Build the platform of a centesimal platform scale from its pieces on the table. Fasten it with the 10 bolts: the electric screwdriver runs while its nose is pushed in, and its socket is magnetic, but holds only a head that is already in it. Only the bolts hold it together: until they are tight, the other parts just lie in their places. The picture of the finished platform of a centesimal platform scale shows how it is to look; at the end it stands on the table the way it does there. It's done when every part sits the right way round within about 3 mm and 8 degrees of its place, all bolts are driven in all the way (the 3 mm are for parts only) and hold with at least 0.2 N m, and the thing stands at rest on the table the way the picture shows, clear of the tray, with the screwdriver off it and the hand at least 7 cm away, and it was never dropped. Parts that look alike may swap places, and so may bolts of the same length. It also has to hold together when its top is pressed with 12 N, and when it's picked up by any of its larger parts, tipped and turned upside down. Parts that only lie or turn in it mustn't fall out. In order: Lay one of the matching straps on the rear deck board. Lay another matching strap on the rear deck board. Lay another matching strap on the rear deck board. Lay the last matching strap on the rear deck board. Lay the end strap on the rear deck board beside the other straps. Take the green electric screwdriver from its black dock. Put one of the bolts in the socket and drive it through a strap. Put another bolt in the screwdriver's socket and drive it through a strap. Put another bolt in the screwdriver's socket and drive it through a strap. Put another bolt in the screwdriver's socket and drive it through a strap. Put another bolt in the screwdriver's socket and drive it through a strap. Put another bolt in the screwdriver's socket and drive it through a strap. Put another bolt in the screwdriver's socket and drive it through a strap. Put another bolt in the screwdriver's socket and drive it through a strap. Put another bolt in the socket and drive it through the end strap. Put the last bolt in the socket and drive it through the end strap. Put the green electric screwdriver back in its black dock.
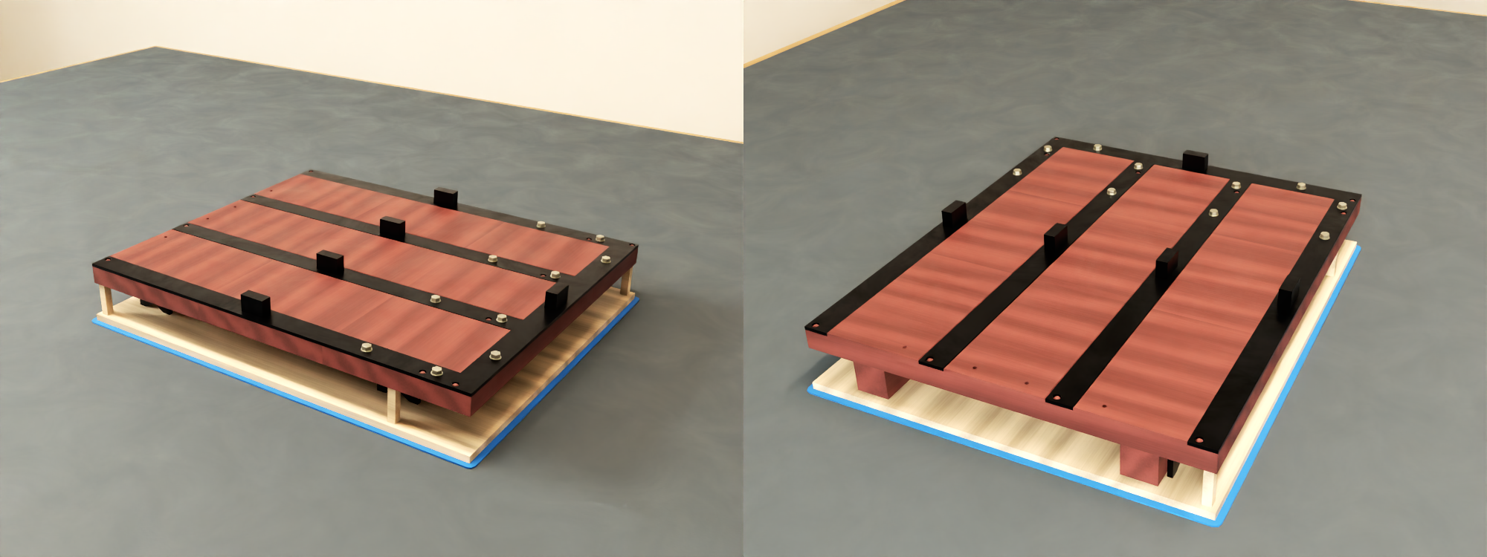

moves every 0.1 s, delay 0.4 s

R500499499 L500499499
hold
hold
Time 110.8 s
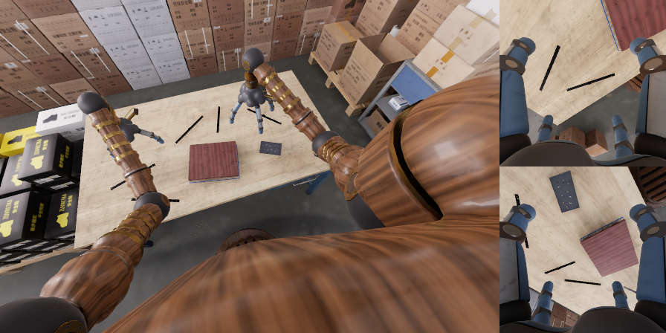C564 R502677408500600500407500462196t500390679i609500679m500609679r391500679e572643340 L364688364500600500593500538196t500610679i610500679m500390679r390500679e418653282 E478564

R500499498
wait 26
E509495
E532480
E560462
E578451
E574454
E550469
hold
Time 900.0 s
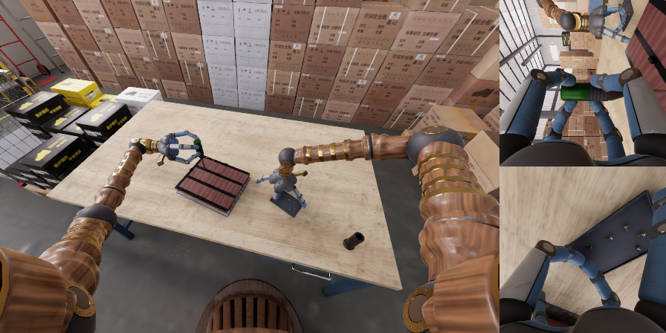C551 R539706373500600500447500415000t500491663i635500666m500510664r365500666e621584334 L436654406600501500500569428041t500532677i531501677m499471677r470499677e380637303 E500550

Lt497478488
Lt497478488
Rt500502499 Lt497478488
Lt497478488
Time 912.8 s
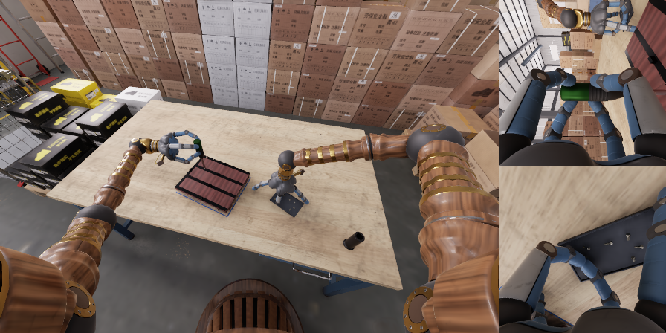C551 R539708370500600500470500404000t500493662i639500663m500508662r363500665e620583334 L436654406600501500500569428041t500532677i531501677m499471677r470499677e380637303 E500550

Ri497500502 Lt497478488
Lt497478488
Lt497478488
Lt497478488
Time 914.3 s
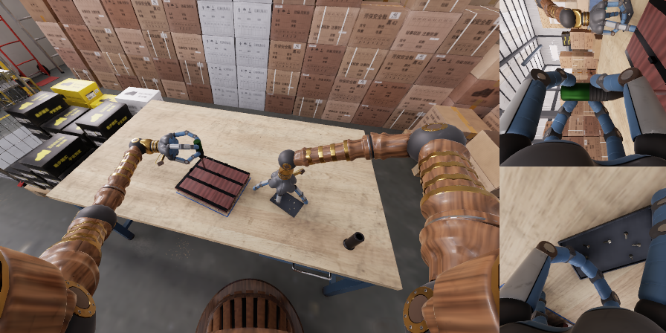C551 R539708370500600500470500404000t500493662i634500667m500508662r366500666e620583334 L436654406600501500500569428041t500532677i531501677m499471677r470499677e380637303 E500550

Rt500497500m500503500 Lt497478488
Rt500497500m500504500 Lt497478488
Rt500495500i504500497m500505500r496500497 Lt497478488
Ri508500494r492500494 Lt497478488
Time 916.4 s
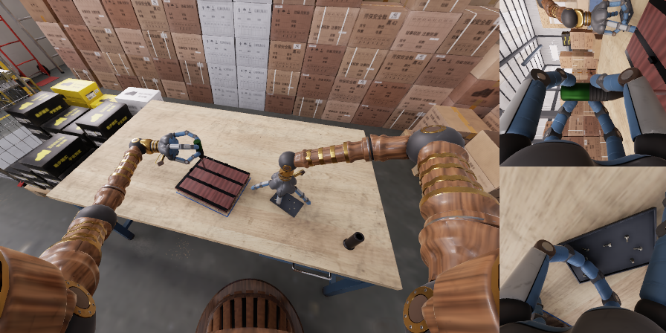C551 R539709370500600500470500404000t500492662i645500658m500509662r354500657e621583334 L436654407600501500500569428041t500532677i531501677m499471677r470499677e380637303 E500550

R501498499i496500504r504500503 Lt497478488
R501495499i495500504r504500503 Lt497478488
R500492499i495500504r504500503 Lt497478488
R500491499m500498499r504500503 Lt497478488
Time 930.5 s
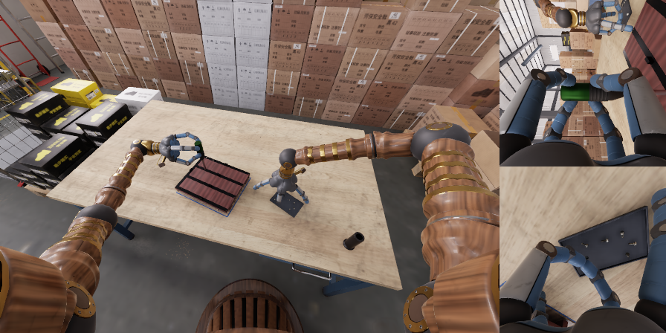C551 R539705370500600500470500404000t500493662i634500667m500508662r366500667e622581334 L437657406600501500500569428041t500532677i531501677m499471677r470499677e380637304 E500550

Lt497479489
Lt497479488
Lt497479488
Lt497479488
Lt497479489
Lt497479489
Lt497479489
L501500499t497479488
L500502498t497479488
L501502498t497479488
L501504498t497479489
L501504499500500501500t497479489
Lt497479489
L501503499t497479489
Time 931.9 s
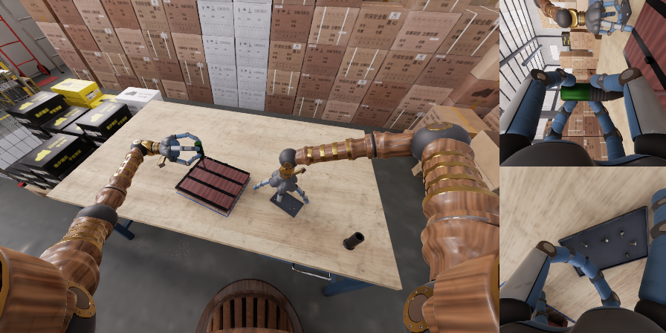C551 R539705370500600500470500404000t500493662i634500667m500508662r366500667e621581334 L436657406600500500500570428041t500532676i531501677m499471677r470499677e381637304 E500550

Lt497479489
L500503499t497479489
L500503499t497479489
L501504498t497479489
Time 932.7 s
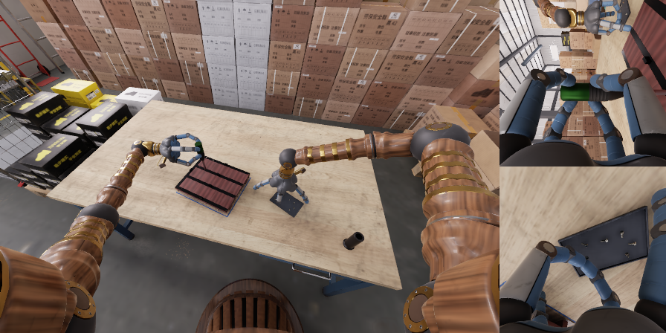C551 R539705370500600500470500404000t500493662i634500667m500508662r366500667e621581334 L437658407600500500500569428041t500531676i531501677m499471677r471498677e381637305 E500550

Lt497479489
L500504498t497479489
L500505499t497479489
Lt497479489
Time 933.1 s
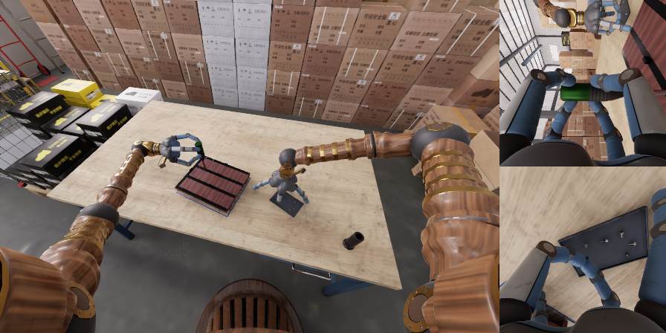C551 R539705370500600500470500404000t500493662i634500667m500508662r366500667e621581334 L436658407600500500500569428041t500531676i531501677m499471677r471498677e381637305 E500550

L501505498t497479489
L501505498t497479489
Lt497480489
Lt497480490
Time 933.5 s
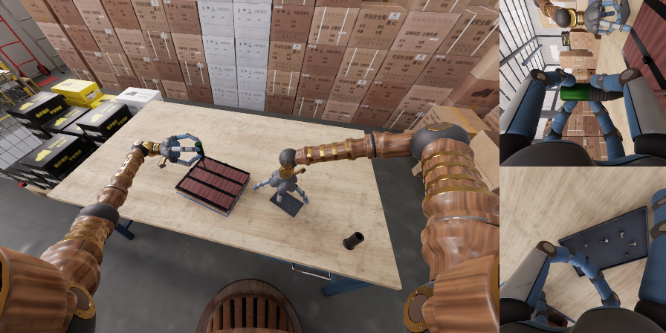C551 R539705371500600500470500404000t500493662i634500667m500508662r366500667e621581335 L436658407600500500500569428041t500531676i531501677m499471677r471498677e381637305 E500550

Lt497480490
Lt497480489
Lt497479489
Lt497479489
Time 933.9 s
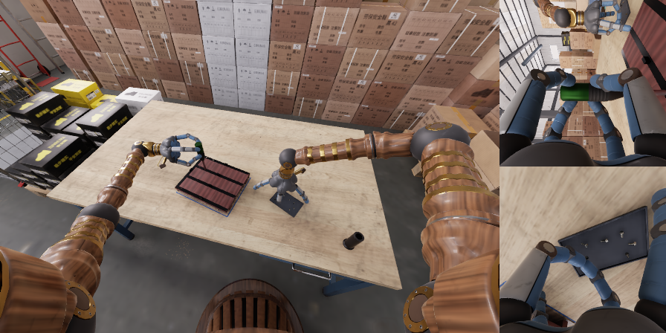C551 R539705371500600500470500404000t500493662i634500667m500508662r366500667e621581335 L436659407600500500500569428041t500531676i531501677m499471677r471498677e381637305 E500550

Lt497479489
Lt497480489
Lt497480489
Lt497480489
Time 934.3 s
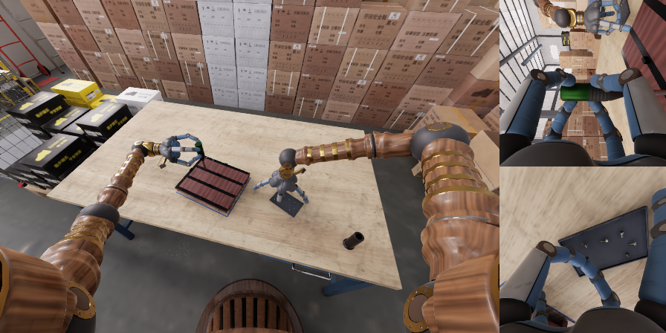C551 R539705371500600500470500404000t500493662i634500667m500508662r366500667e621581334 L436659407600500500500569428041t500531677i531501677m499471677r471498677e381637305 E500550

Lt497479489
Lt497479489
Lt497480489
Lt497480489
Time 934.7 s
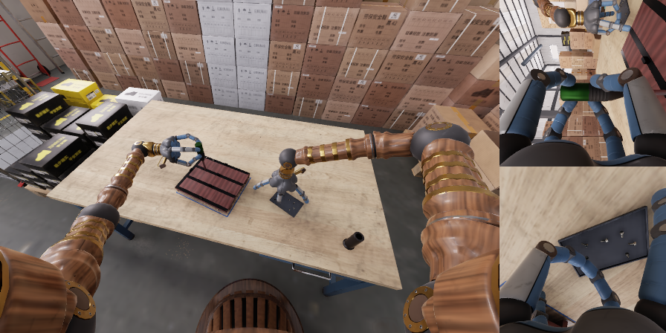C551 R539705370500600500470500404000t500493662i634500667m500508662r366500667e621581334 L436659407600500500500569428041t500532677i531501677m499471677r471498677e381637305 E500550

Lt497479489i467481479
Lt497479489
Lt497479489
Lt497479489
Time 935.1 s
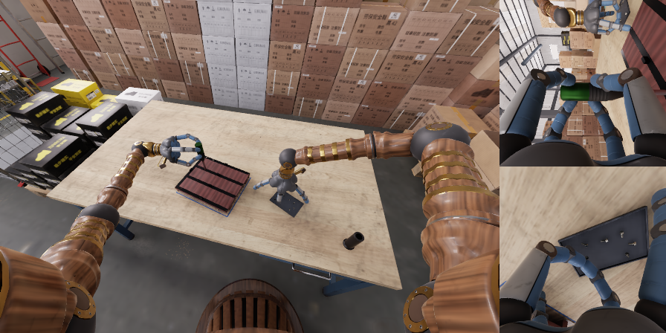C551 R539705370500600500470500404000t500493662i634500667m500508662r366500667e621581334 L436659407600500501500569428041t500532677i532501677m499471677r471498677e381637305 E500550

Lt497479489
Lt497479489
Lt497479489
Lt497479489
Lt497479489
Lt497479489
Lt497479489
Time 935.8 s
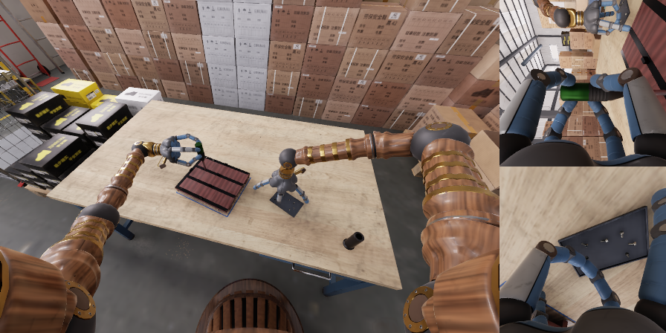C551 R539705370500600500470500404000t500493662i634500667m500508662r366500667e621581334 L436659407600500500500569428041t500532677i531501677m499471677r471498677e381637305 E500550

Lt497479489
Lt497479489
Lt497479489
Lt497479489
Lt497479489
Lt497479489
Lt497479489
Lt497479489
Lt497479489
Lt497479489
Lt497479489
Lt497479489
Lt497479489
Lt497479489
Lt497479489
Lt497479489
Lt497479489
Lt497479489
Lt497479489
Lt497479489
Lt497479489
Lt497479489
Lt497479489
Lt497479489
Lt497479489
Lt497479489
Lt497479489
Lt497479489
Lt497479489i467481479
Lt497479489
Lt497479489
Lt497479489
Lt497479489
Lt497479489
Lt497479489
Lt497479489
Lt497479489
Lt497479489
Lt497479489
Lt497479489
Lt497479489
Lt497479489r531519481
Lt497479489
Lt497479489
Lt497479489
Lt497479489
R500497500 L501501498t497479489
R500488499e500491501 L501492499t497479489
R501478499500503501500 L503481499t497479489
R502469499502511506500 L510470497t497479489
R503466499503519511500 L520463493501501500500t497479489r531519480e494503494
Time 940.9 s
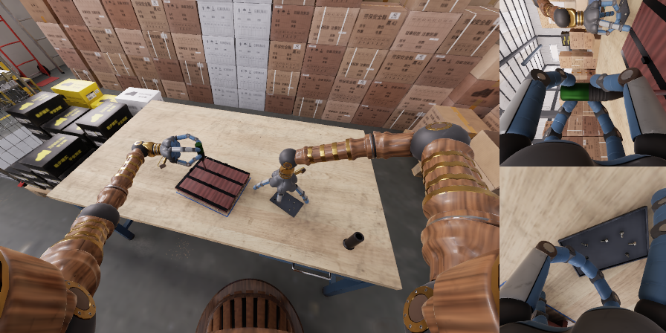C551 R539705370500600500470500404000t500493662i634500667m500508662r366500667e621581334 L436659407600500500500569428041t500532677i531501677m499471677r471498677e381637305 E500550

R504470499502524514500e534499473 L531464488501502500500t497479489
R504478500501527516500 L537468487t497479489
R503484502500527517500 L539471488500502499500t497479489
R502486502498527517500 L538472489500503499500t497479489e504503502
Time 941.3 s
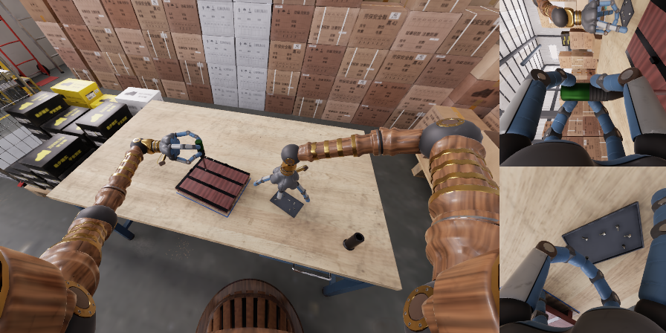C551 R540695370494600502460500409000t500493662i634500667m500508662r366500667e631576328 L440651406600501500499569428041t500532677i531501677m499471677r470499677e379638301 E500550

R502486502496526518500 L538471489t497479489
R502485501495525519500e524524464 L536470489500502499500t497479489
R502485500495525519500 L537470488500502499500t497479489e505498507
R502486500493525519500 L537469488500502499500t497479489
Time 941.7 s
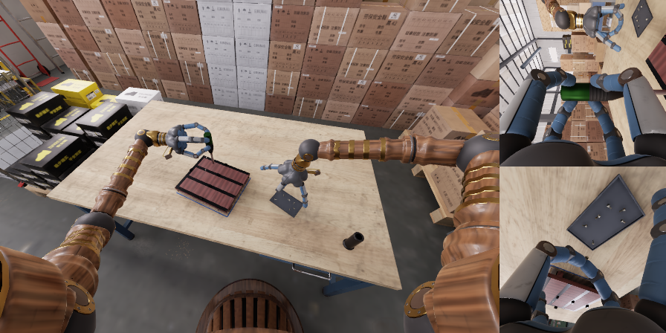C551 R540686371476597509431490428000t500493662i634500666m500508662r366500667e641579318 L453638402600502498497570428041t500532677i531501677m499471677r470499677e379640299 E500550

R502486500492523520500 L537469488500502499500t497479489
R502487501490522521500 L537470488501502499500t497479489e506495511
R501487502489521521500 L537471488501502500500t497479489
R500488501488520521500 L537472489500502500500t497479489
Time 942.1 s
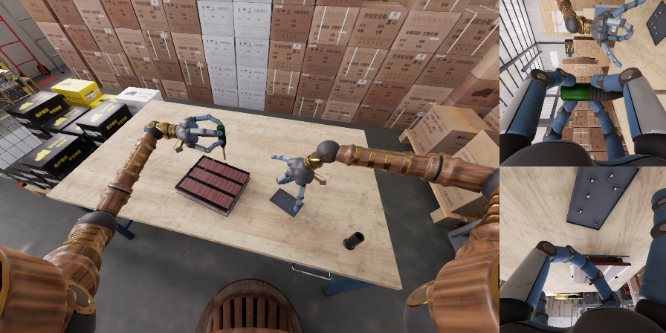C551 R539678372455588516415464462000t500493662i634500666m500508662r366500667e652588302 L470625397600502494495570428041t500532677i531501677m499471677r471499677e380640300 E500550

R501487501487519522500m500499500 L536471489500502499500t497479489e508492516
R502486501486518522500 L536470488t497479489
R501486501485517522500e495531474 L536471488500501499500t497479489
R500487500484515523500m500499499 L536471489500502499500t497479489
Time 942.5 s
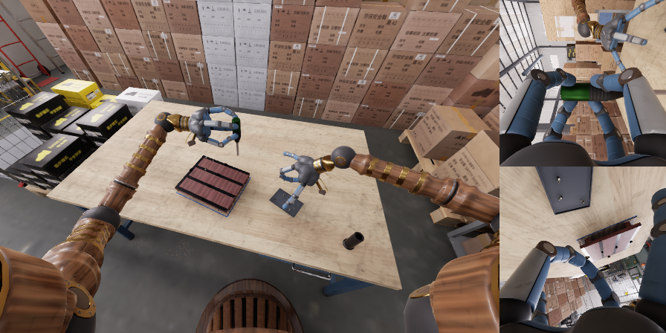C551 R539672374435572523426432504000t500493662i634500666m500508662r366500667e658605282 L489611392600502490492570429041t500532677i531501677m499471677r471499677e383638306 E500550

R499487500483513523500 L536471489500502499500t497479489e511485521
R499487501483512523500 L537471489500502500500t497479489
R500487501482511524500e484531482 L536471488t497479489
R500487500481509524500 L533473488500501499500t497479489
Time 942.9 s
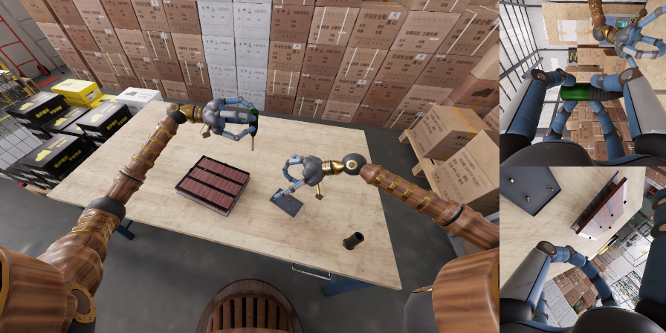C551 R540666375422556528453418534000t500493662i634500666m500508662r366500667e657615272 L504600388599502488490570429041t500532677i531501677m499471677r471499677e385634311 E500550

R499487501481508524500 L528477489500501499500t497479489
R499487501480506524500 L522481491500501499500t497479489e510488514
R499487501480504524500 L516484493t497479489
R499486501480503524500e482522495 L511488495t497479489
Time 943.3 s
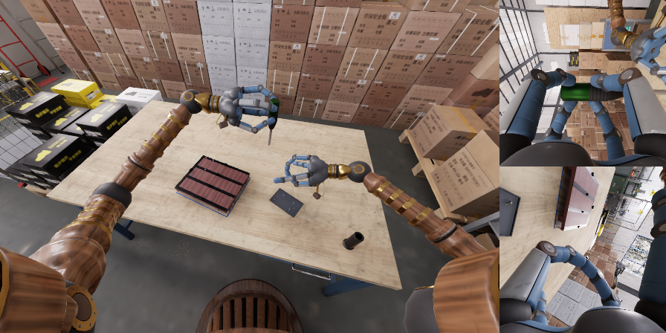C551 R539659375411532532497425566000t500493662i634500666m500508662r366500667e650631260 L523586383599502485488570429041t500532677i531501677m499471677r471499677e391626322 E500550

R499487501481501523500 L505494496t497479489
R500488501482500522500 Lt497479489
R499490500484499519500 L498499499501501500500t497479489
R499492500487498515500 Lt497479489
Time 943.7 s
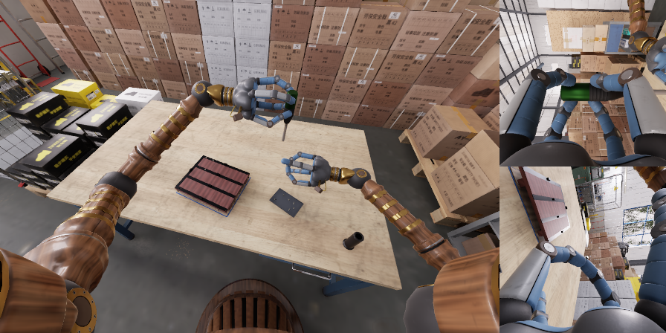C551 R539652376406508534526454585000t500493662i634500666m500508662r366500667e642642255 L532578380599502483487570429041t500532677i531501677m499471677r471499677e394621327 E500550

R499493500491498512500e485513502 L499498499500500499500t497479489
R499495500493499509500e483515500 Lt497479489
R499497499 Lt497479489
R499498499500500501500 Lt497479489
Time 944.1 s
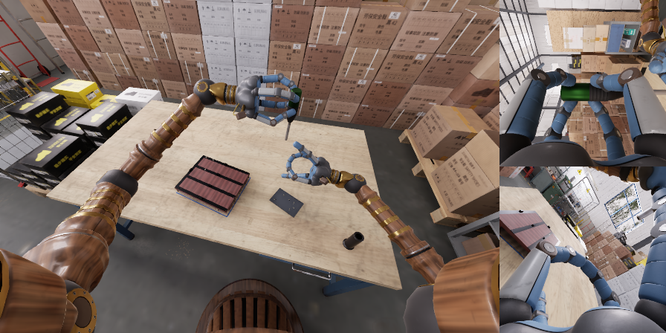C551 R540647377406490534535485592000t500493662i634500666m500508662r366500667e637647254 L533578380598502483487570430041t500532677i531501677m499471677r471499677e395621327 E500550

Lt497479489
Lt497479489
Lt497479489
Lt497479489
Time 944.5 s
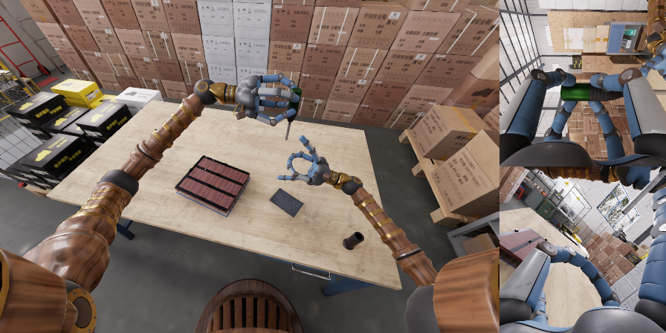C551 R540645378408481534534500594000t500493662i634500666m500508662r366500667e632652253 L533577380598501483487570430041t500532677i531501677m499471677r471499677e395621327 E500550

Lt497479489
Lt497479489
Lt497479489
Lt497479489
Lt497479489
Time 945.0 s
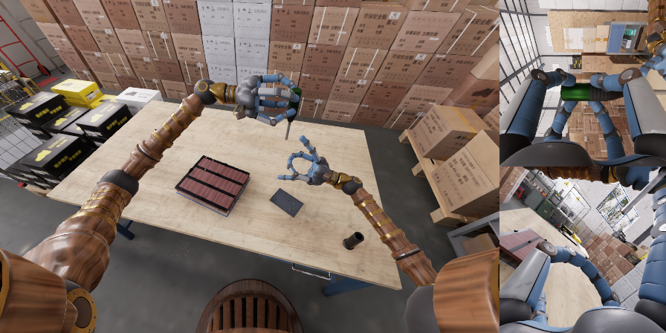C551 R540645378408481534534500594000t500493662i634500666m500508662r366500667e632652253 L533577380598501483487570430041t500532677i531501677m499471677r471499677e395621327 E500550

Lt497479489
Lt497479489
Lt497479489
Lt497479489
Lt497479489
Lt497479489
Lt497479489
Lt497479489
Lt497479489
Lt497479489
Lt497479489
Lt497479489
Lt497479489
Lt497479489
Lt497479489
Lt497479489
Lt497479489
Lt497479489
Lt497479489
Lt497479489
Lt497479489
Lt497479489
Lt497479489
Lt497479489
Lt497479489
Lt497479489
Lt497479489
Lt497479489
Lt497479489
Lt497479489
Lt497479489
Lt497479489
Lt497479489
Lt497479489
Lt497479489
Lt497479489r532519480
Lt497479489
Lt497479489
Lt497479489
Lt497479489
Lt497479489
Lt497479489
Lt497479489
Lt497479489
Lt497479489m519531480
Lt497479489
Lt497479489
Lt497479489
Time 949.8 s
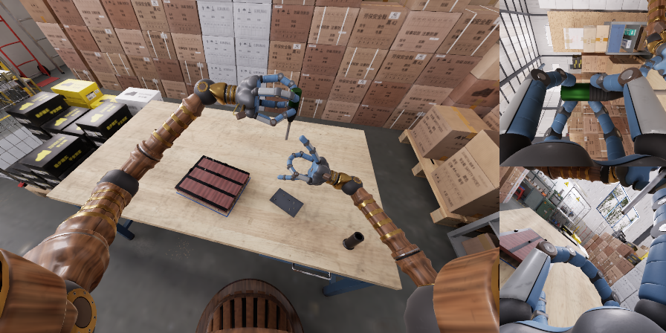C551 R540645378408481534534500594000t500493662i634500666m500508662r366500667e632652253 L533577380598501483487570430041t500532677i531501677m499471677r471499677e395621327 E500550

Lt497479489
Lt497479489
Lt497479489
Lt497479489
Lt497479489
Lt497479489
Lt497479489
L499499498t497479489
L501506498500501500500t497479489
L504515497500502500500t497479489
L507526496500503500500t497479489
L508533495500503500500t497479489e511515495
L508533495500503500500t497479489
L508528495t497479489
L506521496t497479489
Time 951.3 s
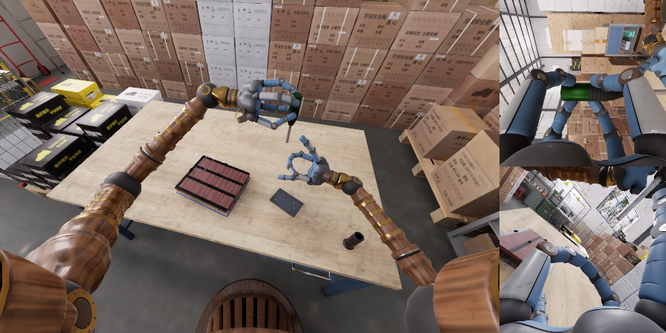C551 R540645378408481534534500594000t500493662i634500666m500508662r366500667e632652253 L535582379598501481485570430041t500532677i531501677m499471677r471499677e396624327 E500550

L504514497t497479489
L502507498t497479489
Lt497479489
Lt497479489
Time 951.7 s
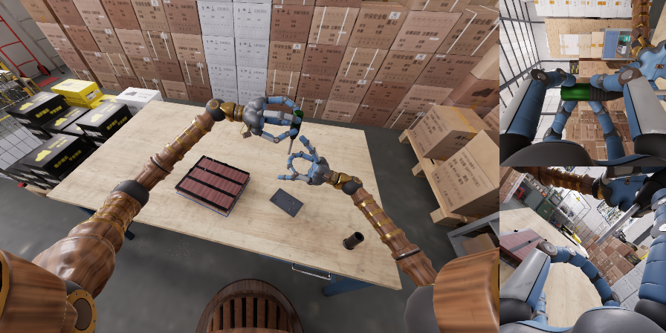C551 R540645378408481534534500594000t500493662i634500666m500508662r366500667e632652253 L539597378597501477483570430041t500532677i531501677m499471677r471499677e401631324 E500550

Lt497479489
Lt497479489
Lt497479489
Lt497479489
Lt497479489
Lt497479489
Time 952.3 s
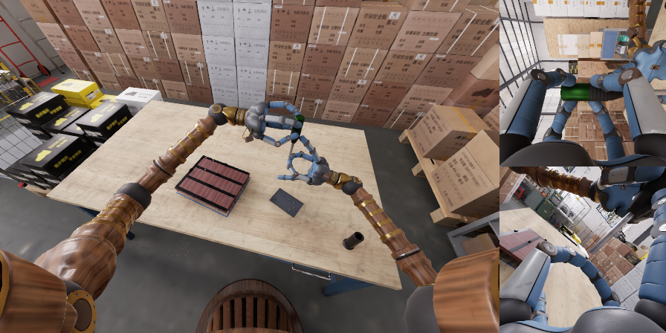C551 R540645378408481534534500594000t500493662i634500666m500508662r366500667e632652253 L540600378597501477483570430041t500532677i531501677m499471677r471499677e402633322 E500550

Lt497479489
Lt497479489
Lt497479489
Lt497479489
Lt497479489
Lt497479489
Lt497479489
Lt497479489
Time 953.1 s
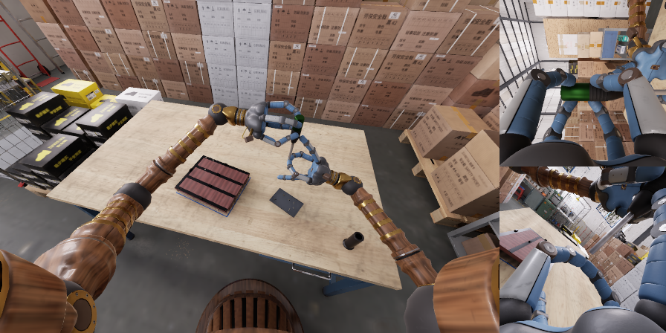C551 R540645378408481534534500594000t500493662i634500666m500508662r366500667e632652253 L540600378597501477483570430041t500532677i531501677m499471677r471499677e402633323 E500550

Lt497479489
Lt497479489
Lt497479489
Lt497479489
Lt497479489
Lt497479489
Lt497479489
Lt497479489
Lt497479489
Lt497479489
Lt497479489
Lt497479489
Lt497479489
Lt497479489
Lt497479489
Lt497479489
Lt497479489
Lt497479489
Lt497479489
Lt497479489
Lt497479489
Lt497479489
Lt497479489
Lt497479489
Rm500498499 Lt497479489
Lt497479489
Lt497479489
Rm500499499 Lt497479489r532519479
Lt497479489
Lt497479489
Lt497479489
Lt497479489
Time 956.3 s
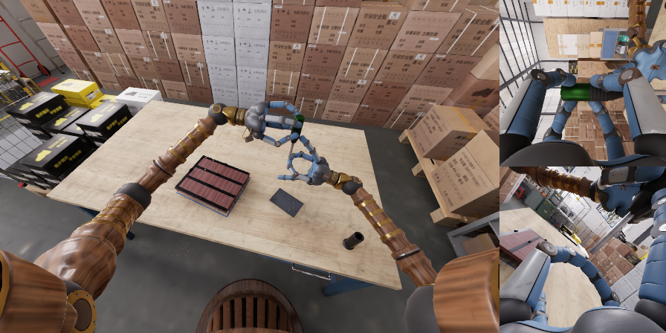C551 R540645378408481534534500594000t500493662i634500666m500507662r366500667e632652253 L540600378597501477483570430041t500532677i531501677m499471677r471499677e402633323 E500550

Lt497479489
Lt497479489
Lt497479489
Lt497479489
Lt497479489
Lt497479489
Lt497479489
Lt497479489
Lt497479489
Lt497479489
Lt497479489
Lt497479489
Lt497479489
Lt497479489
Lt497479489
Lt497479489
Lt497479489
Lt497479489
Lt497479489
Lt497479489
Lt497479489
Lt497479489
Lt497479489
Lt497479489
Lt497479489
R499497498 Lt497479489
R499495498 Lt497479489
R499494499 Lt497479489
R499495499 Lt497479489
R499496498 Lt497479489
R499497498 Lt497479489
Lt497479489
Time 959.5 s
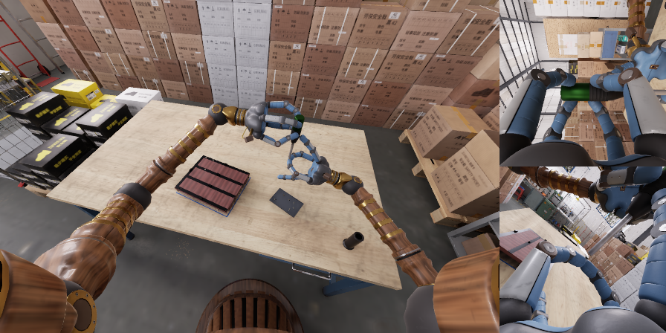C551 R540643378408481534534500594000t500493662i634500666m500507662r366500667e632652253 L540600378597501477483570430041t500532677i531501677m499471677r471499677e402633323 E500550

Lt497479489
R498498500 Lt497479489
Lt497479489
Lt497479489
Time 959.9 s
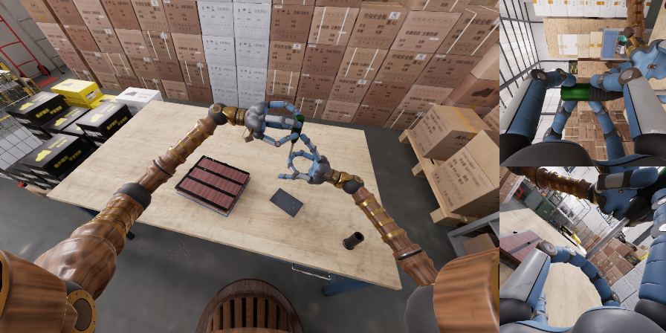C551 R540642377408481534534500594000t500493662i634500666m500507662r366500667e632652253 L540600378597501477483570430041t500532677i531501677m499471677r471499677e402633323 E500550

R498498498 Lt497479489
R499498498 Lt497479489
R501498499 Lt497479489
R500498500 Lt497479489
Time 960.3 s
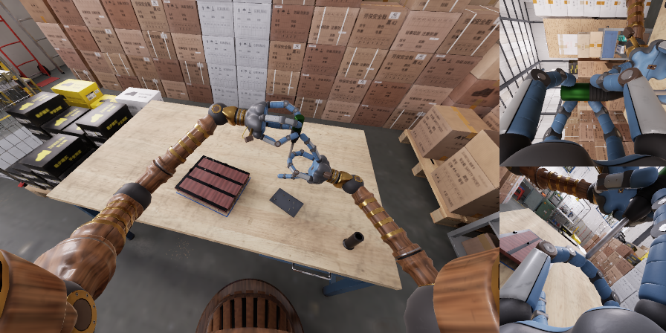C551 R540642378408481534534500594000t500493662i634500666m500507662r366500667e632652253 L540600378597501477483570430041t500532677i531501677m499471677r471499677e402633322 E500550

R497498500 Lt497479489
R497498498 L498499499500501500500t497479489
R499499496 Lt497479489e500496503
R500499497 Lt497479489
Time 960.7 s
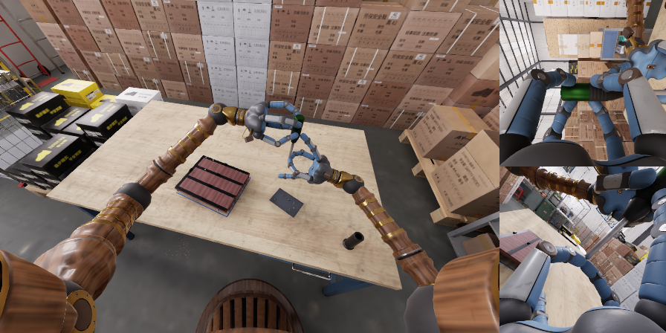C551 R540642378408481534534500594000t500493662i634500666m500508662r366500667e632652253 L540600378597501477483570431041t500532677i531501677m499471677r471499677e402633323 E500550

R499498500 Lt497479489
R499498500 Lt497479489
Lt497479489
R499500498 Lt497479489
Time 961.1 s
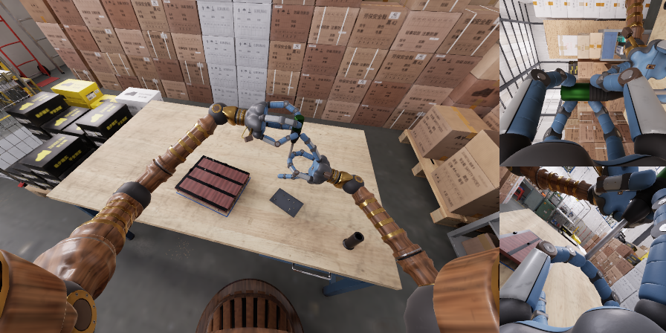C551 R540642377408481534534500594000t500493662i634500666m500508662r366500667e633652253 L540600378597501476482570431041t500532677i531501677m499471677r471499677e402632323 E500550

R499501498 Lt497479489
R500503499 Lt497479489
R500505499 Lt497479489
R499506499 Lt497479489
